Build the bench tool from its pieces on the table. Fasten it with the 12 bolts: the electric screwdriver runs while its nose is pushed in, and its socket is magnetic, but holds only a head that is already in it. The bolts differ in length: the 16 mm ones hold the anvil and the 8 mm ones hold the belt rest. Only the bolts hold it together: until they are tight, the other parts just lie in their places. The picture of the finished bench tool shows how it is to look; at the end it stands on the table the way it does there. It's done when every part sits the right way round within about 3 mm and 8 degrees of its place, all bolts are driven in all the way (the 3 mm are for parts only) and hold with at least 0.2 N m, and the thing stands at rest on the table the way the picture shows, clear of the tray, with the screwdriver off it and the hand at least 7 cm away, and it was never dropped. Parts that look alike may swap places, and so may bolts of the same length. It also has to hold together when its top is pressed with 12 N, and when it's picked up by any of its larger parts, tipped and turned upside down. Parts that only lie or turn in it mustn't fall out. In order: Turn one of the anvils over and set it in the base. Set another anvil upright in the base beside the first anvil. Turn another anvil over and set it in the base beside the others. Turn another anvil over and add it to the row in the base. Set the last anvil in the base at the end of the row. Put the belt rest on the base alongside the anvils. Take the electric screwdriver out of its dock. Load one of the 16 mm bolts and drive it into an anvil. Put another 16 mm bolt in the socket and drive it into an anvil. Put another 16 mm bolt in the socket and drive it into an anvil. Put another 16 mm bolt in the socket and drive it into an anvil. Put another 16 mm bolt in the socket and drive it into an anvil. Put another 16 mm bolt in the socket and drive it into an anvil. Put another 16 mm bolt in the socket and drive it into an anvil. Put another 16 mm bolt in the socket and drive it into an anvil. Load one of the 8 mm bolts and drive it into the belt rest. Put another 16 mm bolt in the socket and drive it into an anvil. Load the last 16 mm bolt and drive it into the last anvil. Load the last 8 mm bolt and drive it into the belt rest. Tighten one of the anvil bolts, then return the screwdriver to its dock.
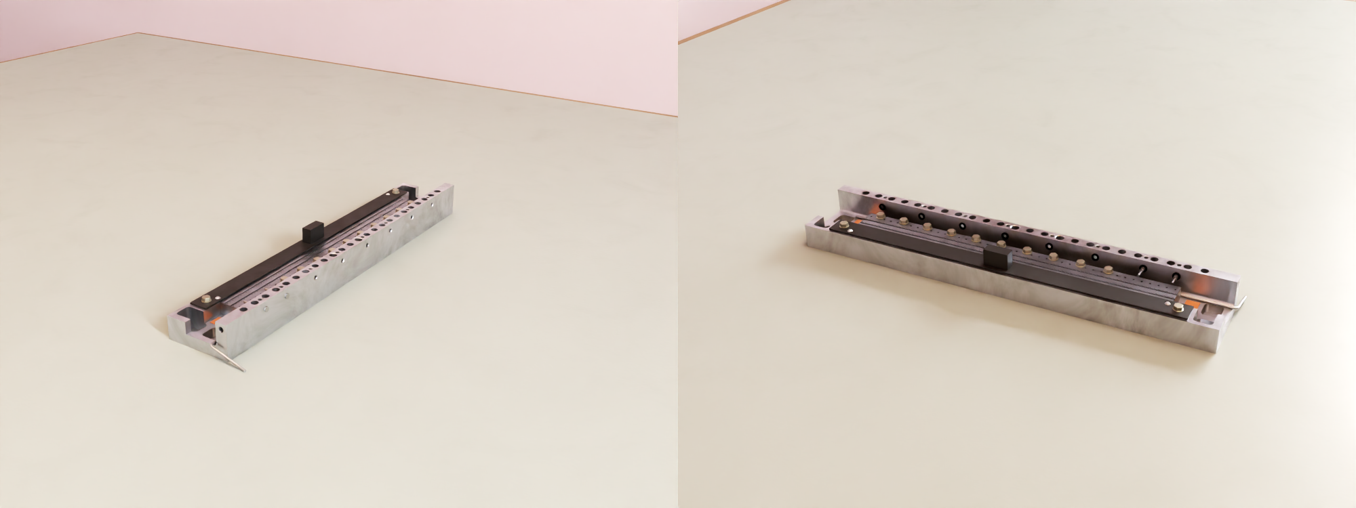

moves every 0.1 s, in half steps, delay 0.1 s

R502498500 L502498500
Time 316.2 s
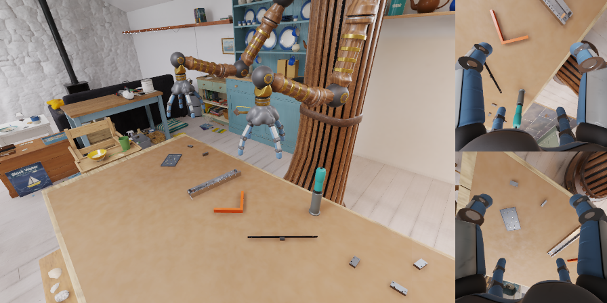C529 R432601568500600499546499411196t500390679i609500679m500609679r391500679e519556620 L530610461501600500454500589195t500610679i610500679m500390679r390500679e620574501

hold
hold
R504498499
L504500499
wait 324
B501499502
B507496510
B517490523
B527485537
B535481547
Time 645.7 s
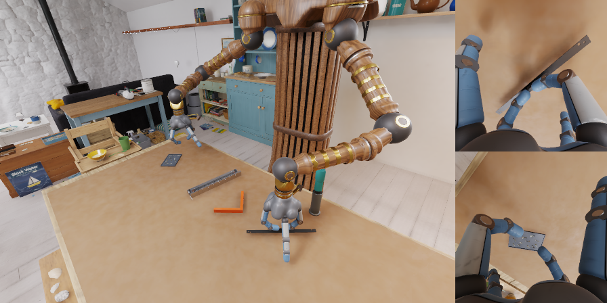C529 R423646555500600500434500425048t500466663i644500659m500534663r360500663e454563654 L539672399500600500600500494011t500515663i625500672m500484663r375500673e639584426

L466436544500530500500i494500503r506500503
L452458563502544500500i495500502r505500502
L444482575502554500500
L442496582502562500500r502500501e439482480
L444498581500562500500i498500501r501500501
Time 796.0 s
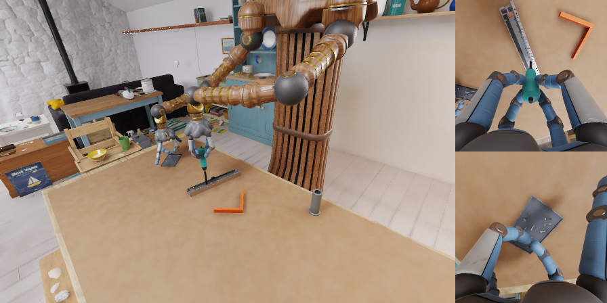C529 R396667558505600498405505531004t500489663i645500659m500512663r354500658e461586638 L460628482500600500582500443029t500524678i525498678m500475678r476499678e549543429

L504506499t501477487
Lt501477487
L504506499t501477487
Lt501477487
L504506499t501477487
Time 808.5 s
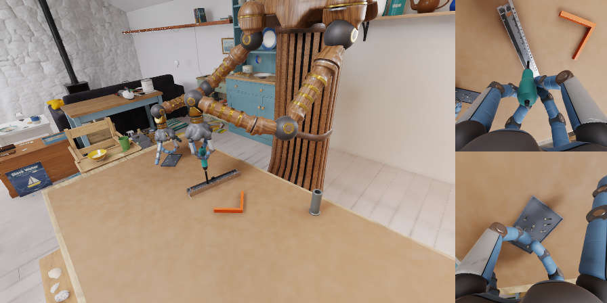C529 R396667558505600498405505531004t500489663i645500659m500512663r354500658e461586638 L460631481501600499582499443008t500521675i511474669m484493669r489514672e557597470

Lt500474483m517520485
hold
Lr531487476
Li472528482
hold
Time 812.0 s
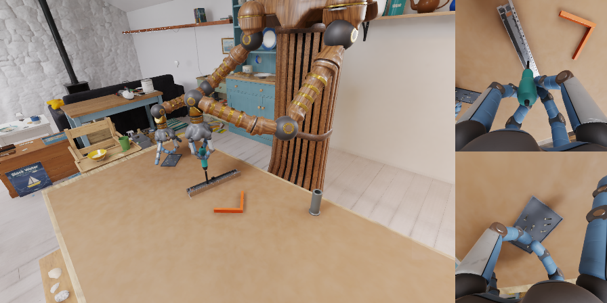C529 R396667558505600498405505531004t500489663i645500659m500512663r354500658e461586638 L460631481500600499582499443007t500521676i511473669m484494669r489514672e557597470

Lt499472481
Lt499472481
Lt499472481m517516489
Lt499472481
Lt499472481r531487477
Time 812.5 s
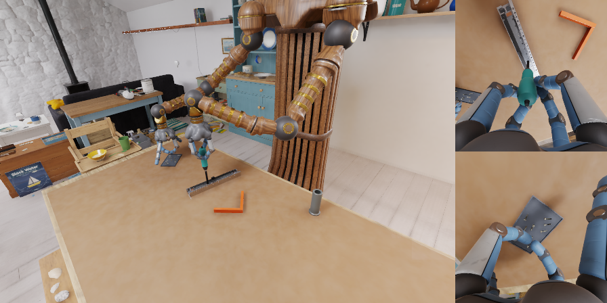C529 R396667558505600498405505531004t500489663i645500659m500512663r354500658e461586638 L460631481500600499582499443007t500521675i511473669m484494668r489514672e557597470

Lt499472481r530486477
Lt499472481
Lt499472480
Lt499472480m517515489
Lt499472480i474532482
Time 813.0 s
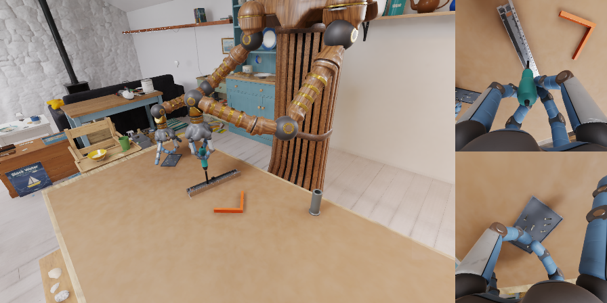C529 R396667558505600498405505531004t500489663i645500659m500512663r354500658e461586638 L460631481500600499582499443006t500521675i511473669m484495668r489514672e557597470

Lt499472481
Lt499472480m516515490
Lt499472480i474532483
Lt499471480m516514490
Lt499471480
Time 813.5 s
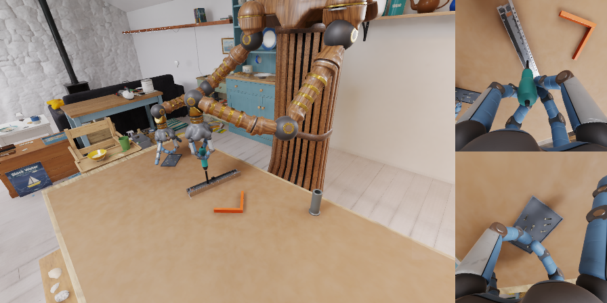C529 R396667558505600498405505531004t500489663i645500659m500512663r354500658e461586638 L460631481500600499582499443006t500521675i511473669m484495668r489514672e557597470

Lt499471480
Lt499471480
Lt499471480m516514491
Lt499471480i474533483
Lt499471480m516513491
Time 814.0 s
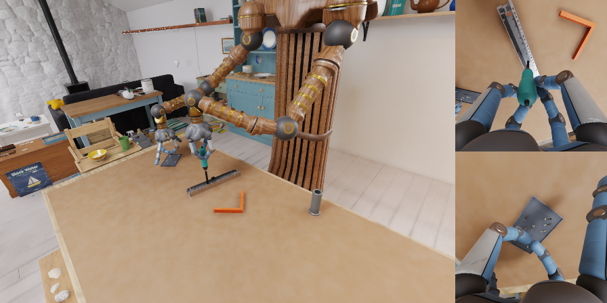C529 R396667558505600498405505531004t500489663i645500659m500512663r354500658e461586638 L460631481500600499582499443006t500521675i511473669m484495668r489514672e557597470

L504506501t499471480
L504504501t499471480
L502502502t499471480e501496494
L502500502t499471480
L504500499t499471480
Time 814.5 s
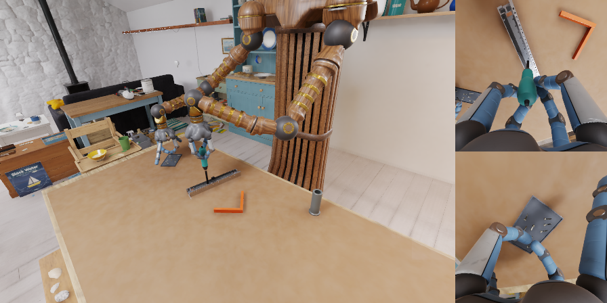C529 R396667558505600498405505531004t500489663i645500659m500512663r354500658e461586638 L460631481500600499582499443006t500521675i511473669m484495668r489513672e557596470

Lt499471479i474534483m516513492e500498492
L504502501t499471479m516512492
Lt499471479
Lt499471479
Lt499471479
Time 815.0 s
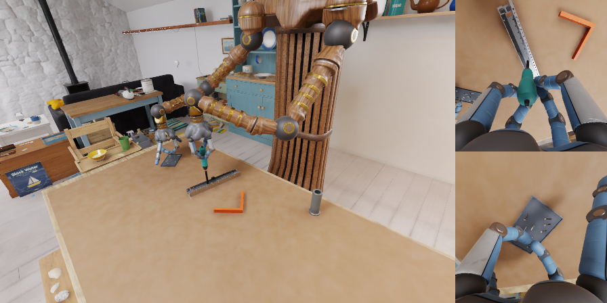C529 R396667558505600499405505531004t500489663i645500659m500512663r354500658e461586638 L460630481500600499582499443006t500521675i511473669m484495668r489513672e557596468

Lt499471479
Lt499470479r531487477
Lt499470479
Lt499470479i474535483
Lt499470479m516512493
Lt499470478
Lt499470478
Lt499470478
Lt499470478m515511493
Lt499470478
Lt499470478i474536483
Lt499469478
Lt499469478
Lt499469478r531487476
Lt499469478
Lt499469478m515510494
Lt499469478
Lt499469478
Lt499469477i474537483
Lt499469477
Lt499469477
Lt499469477
Lt499469477m515509494
Lt499469477
Lt499469477
Lt499469477i475538483m515509495
Lt499469477
Lt499469477
Lt499469477
Lt499469477
Lt499469477
Lt499469476
Lt499469476m515508495
Lt499469476
Lt499469476
Lt499469477i475539484
Lt499469477m514508496
Lt499469477
Lt499469476r531487476
Lt499469476
Lt499469476
Lt499469476
Lt499468476i475540483m514507496
Lt499468476
Lt499468476
Lt499468476
Lt499468476
Lt499468476m514507497
Lt499468476
Lt499468476
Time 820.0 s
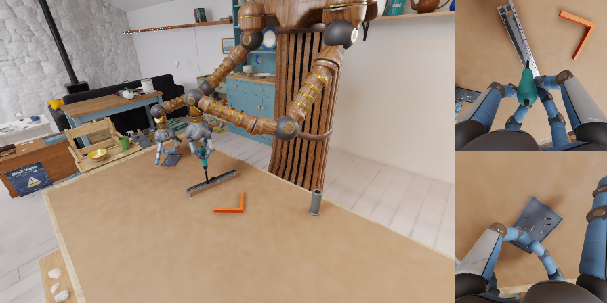C529 R396667558505600498405505531004t500489663i645500659m500512663r354500658e461586638 L460630481500600499582500443006t500520675i511473670m484494669r490513672e557596468

Lt499468476i475541484
Lt499468476
Lt499468476
Lt499468476
Lt499468476
Lt499468476m514506497
Lt499468476
Lt499468476
Lt499468476i476542484
Lt499468476
Lt499468476
Lt499468476
Lt499468476
Lt499468475m513506497
Lt499468475
Lt499468476
Lt499468476m513505498
Lt499468476i476543484
Lt499468475
Lt499468475
Lt499468475
Lt499468475
Lt499468475
Lt499468475
Lt499468475
Lt499468475
Lt499468475
Lt499468475
Lt499468475
R502492500 Lt499468475
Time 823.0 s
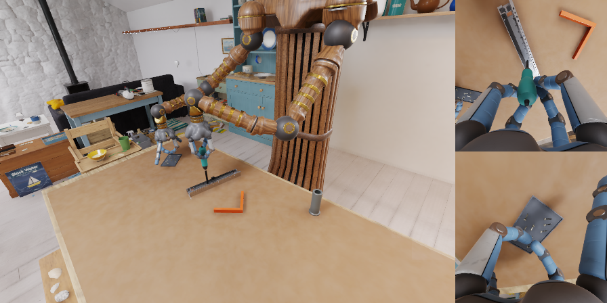C529 R396667558505600499405505531004t500489663i645500659m500512663r354500658e461586638 L460630481500600500582500443006t500520675i511473670m484494669r490513672e558596468

R502480500e492490502 Lt499468475
R505466497498500498500 Lt499468475
R510454490491500494500 Lt499468475
R521452475478498484500 Lt499468475
R540464457464494473500e511512496 Lt499468475
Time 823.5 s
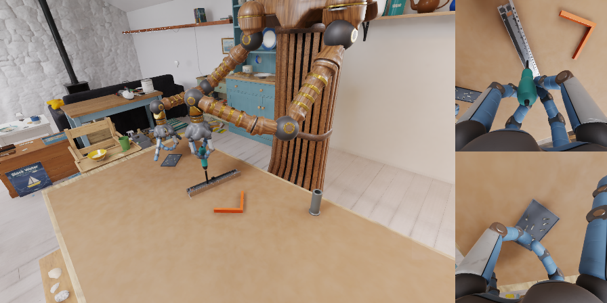C529 R397659556508599493405510530004t500489663i645500659m500512663r354500658e461584639 L460630481500600500582500443006t500520675i511473670m484494669r490513672e558596468

R553476444451492463500 Lt499468475
R559482439445492461500 Lt499468475
R560484436443492461500 Lt499468475
R560484436443494463500e525540466 Lt499468475m512504498
R560486436441494463500 Lt499468475
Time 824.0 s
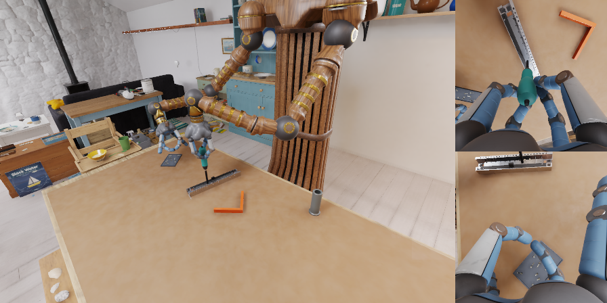C529 R411653541538582457412547512004t500489663i645500659m500512663r354500658e467593636 L460630481500600500582500443006t500520675i511473670m484494669r490513672e558596468

R560486436441496463500 Lt499468475i477543485
R562486434441496463500 Lt499468475
R562486434440498466500 Lt499468475
R562488438444500467500e524534440 Lt499468475
R559490442451500472500 Lt499468475
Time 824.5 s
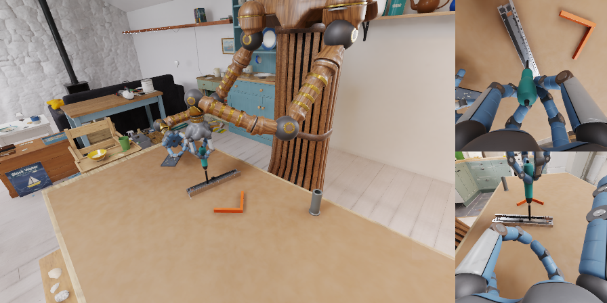C529 R429646521561526425435571472004t500489663i645500659m500512663r354500658e476604623 L460630481500600500582500443006t500520675i511473670m484494669r490513672e558596468

R554492448462500477500 Lt499468475
R549496453479500486500 Lt499468475m512504499
R539498461 Lt499468475
R529498471 Lt499468475
R521500481 Lt499467475
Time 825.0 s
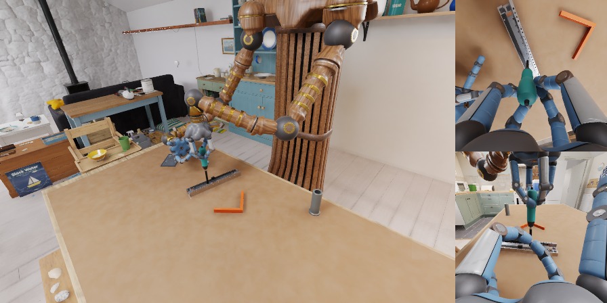C529 R441644508563500422445571456004t500489663i645500659m500512663r354500658e483611612 L460630481500600500582500443007t500520675i511473670m484494669r490513672e558596468

R510498492 Lt499467475
R503498497 Lt499468475
Lt499468475
Lt499468475
Lt499468475
